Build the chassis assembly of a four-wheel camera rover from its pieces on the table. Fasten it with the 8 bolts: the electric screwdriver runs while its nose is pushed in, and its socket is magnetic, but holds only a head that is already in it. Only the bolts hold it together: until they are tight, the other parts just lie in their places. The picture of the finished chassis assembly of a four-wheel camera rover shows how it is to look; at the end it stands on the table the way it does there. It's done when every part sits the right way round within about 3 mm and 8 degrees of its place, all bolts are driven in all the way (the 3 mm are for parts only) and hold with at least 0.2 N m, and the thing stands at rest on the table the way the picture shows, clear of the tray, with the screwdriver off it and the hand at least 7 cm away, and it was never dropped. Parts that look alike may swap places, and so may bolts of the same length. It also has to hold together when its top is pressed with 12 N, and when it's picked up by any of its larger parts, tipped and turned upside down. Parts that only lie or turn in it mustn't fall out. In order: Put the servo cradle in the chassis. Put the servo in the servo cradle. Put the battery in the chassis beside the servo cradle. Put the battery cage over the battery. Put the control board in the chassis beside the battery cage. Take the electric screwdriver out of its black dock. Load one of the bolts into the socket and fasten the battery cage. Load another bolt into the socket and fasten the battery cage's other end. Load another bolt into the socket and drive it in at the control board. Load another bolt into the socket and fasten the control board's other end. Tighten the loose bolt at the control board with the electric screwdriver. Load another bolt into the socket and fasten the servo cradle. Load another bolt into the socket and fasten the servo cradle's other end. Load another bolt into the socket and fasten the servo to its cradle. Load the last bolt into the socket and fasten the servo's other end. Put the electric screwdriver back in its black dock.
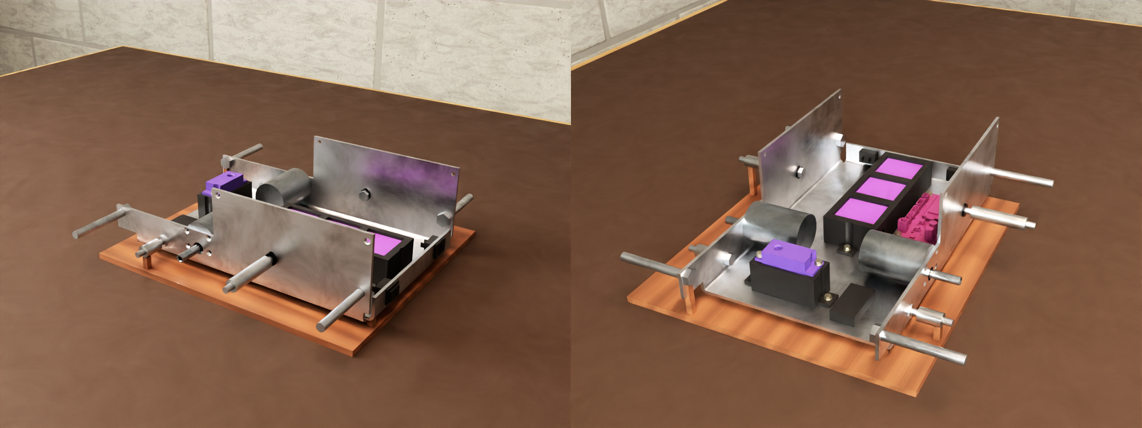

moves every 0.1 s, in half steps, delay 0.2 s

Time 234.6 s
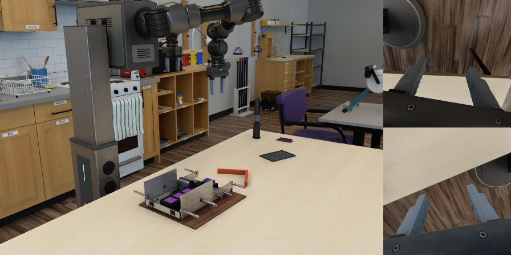C515 R533578693500600500427500432058e563480649 L475556760500600501573499569061e428464790

R500500500 B570500500
B570500499
B569500499
B567500500
B565500500
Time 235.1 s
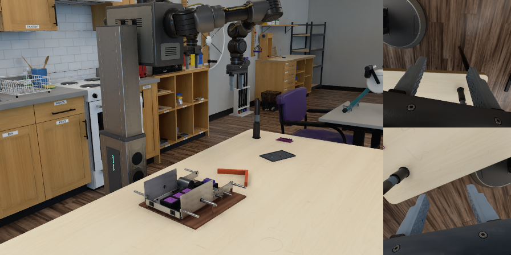C515 R557578718500600500426500432058e590480677 L500556786500600501573499569061e454464818

B563500499
B560500499
B556500500
B553500500
B550500500
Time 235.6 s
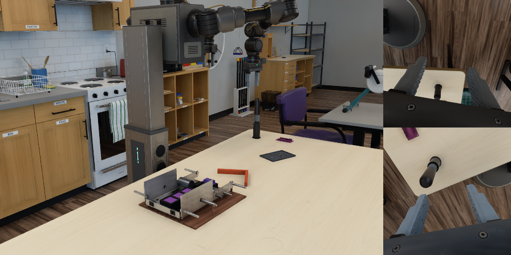C515 R584578747500600500426500432058e614480702 L527556814500600501573499569061e479464844

L496498498 B547500500
B542500500
B537500499
L498498497 B533500499
B529500500
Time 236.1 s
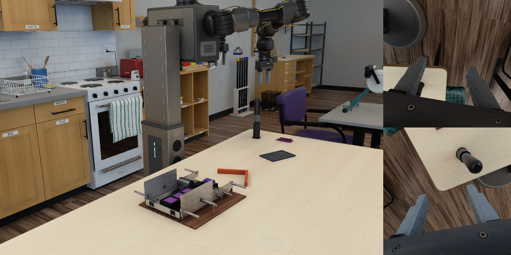C515 R601578765500600499426500432058e632480722 L544556832500600501573499569061e497464864

L496498498 B523500500
B518500500
B513500500
B508500500
L498498497 B503500498
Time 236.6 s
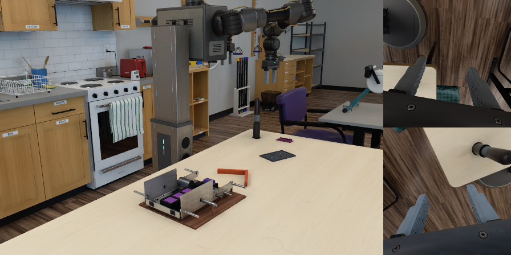C515 R612578777500600499426499432058e642480732 L555556845500600501573500568061e507464874

R499500491500502500500 L503498493500502500500 B500500492
R502500480500504500500 L513498487500504500500 B500500480
R509500464500508500500 L527500479500508500500 B500500466
R514500454500510500500 L539500472500510500500 B500500454
R514502450501510502500 L541500466500510500500 B500500445
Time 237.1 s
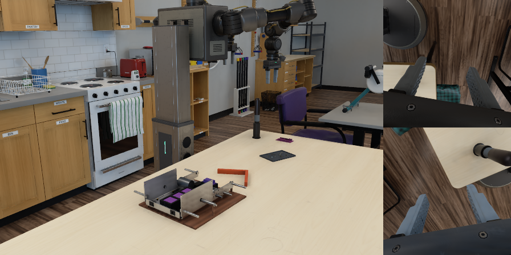C515 R614578774500600499424499436058e644480728 L560556844500600501576499566061e513464875

R506500452503510501500 L533498469500510500500 B500500436
R500498461502510499500 L523498472500508500500 B500500430
R494498471 L514498477500508500500 B500500427
R495498480500504500500 L508498486 B500500426
L506500494 B500500427
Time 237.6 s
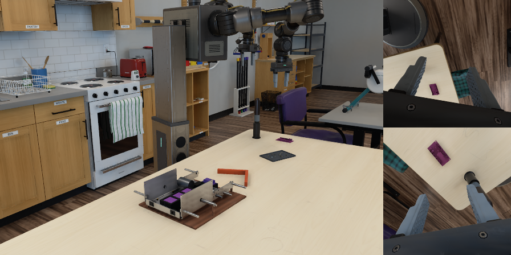C515 R618578735500600500407500462058e636481683 L588556818500600500592500540061e548465859

L502500499 B500500431
R500500507 L497500507 B500500436
R503500517498496501500e509492523 L493500516499498498500 B500500444
R506498526498494501500 L489500525499494498500 B500500454
R512498535499492498500 L487500536500492500500e488492526 B500500466
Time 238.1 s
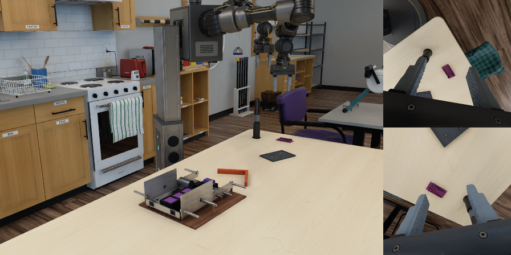C515 R610578699500600501401500490058e613481645 L605556788500600500599500512061e577465838

R516500542499490498500 L485500541500490500500 B500500479
R519500547500490500500 L486500546500488500500 B500500492
R519498547500490500500 L486500546500490500500
R514498538500492500500 L488500538500492500500
R507498524500494500500 L490500522
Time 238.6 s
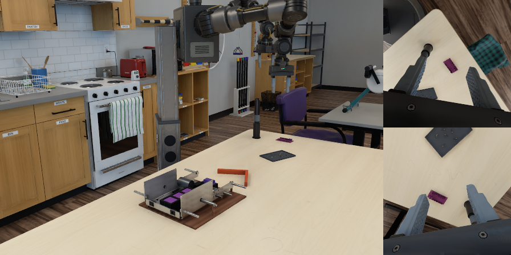C515 R608578695500600500400500494058e606480641 L606556783501600501600499508061e585464836

R503500510 L493500509500498500500
hold
hold
R499500498
hold
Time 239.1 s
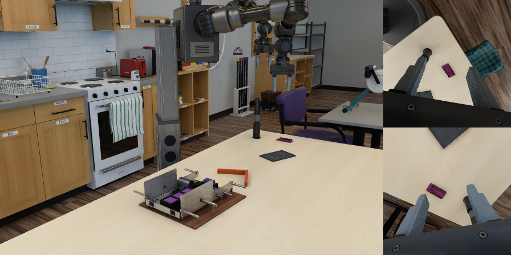C515 R611578701500600500401500489058e609480647 L604556789501600500599499512061e583464842

hold
hold
hold
hold
hold
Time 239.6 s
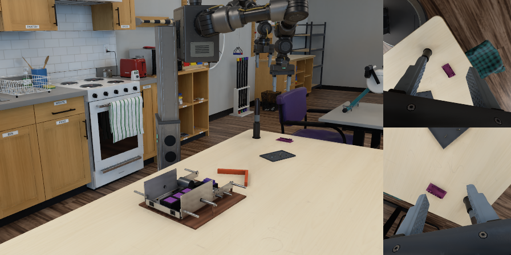C515 R610578701500600500401500489058e609480647 L604556790501600500599499512061e583464842

hold
hold
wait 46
R500500500500500500540
R501510506500504500540
R505522513500508500540
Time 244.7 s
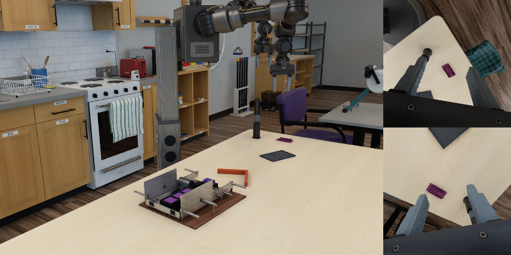C515 R610578701500600500401500489058e609480647 L604556789501600500599499512061e583464842

R512538523500516500539
R518552531500522500500
R521568543500528500500
R524576551500532500500
R523580554500534500500
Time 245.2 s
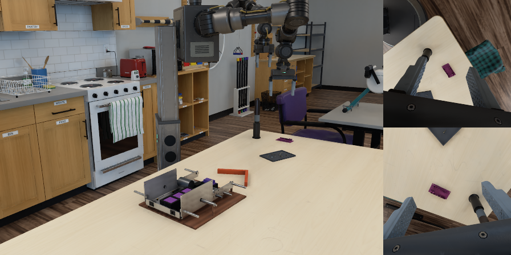C515 R613585705499600500400499500103e612486652 L604556789501600500599499512061e583464842

R525580553501536497500e514560562
R525580553501536497500
R524582556499536498500
R526582555502536499500
R523588549502536499500
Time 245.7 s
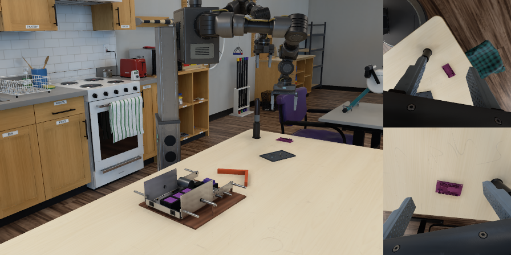C515 R619607719499600500405499531103e616503668 L604557789500600500599499512061e582465842

R521586543499532498500e485568560
R517586541499528498500
R512580532501520497500
R505572525502514499500
R504558514
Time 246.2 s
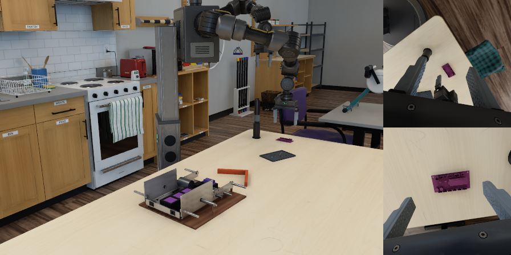C515 R625627731499600499418500557103e613522685 L604556789501600500599499512061e583464842

R500548504
R500534500e489520516
R499522498
R499512498
hold
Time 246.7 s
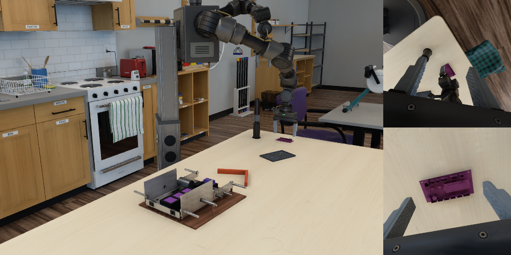C515 R627645735499600500423499564103e609533693 L604556789501600500599499512061e583464842

hold
hold
R500500500500502500500
hold
hold
hold
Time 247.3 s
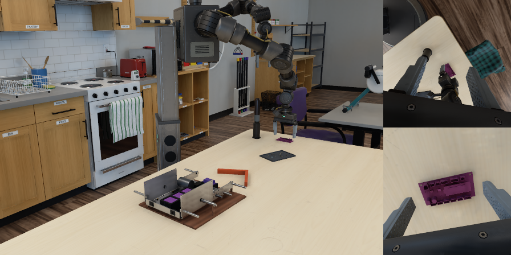C515 R627646735500600500423500564103e608534694 L604556789501600500599499512061e583464842

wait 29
R500504500
R500514500
R500522500500498500500
R500526500
R499524503
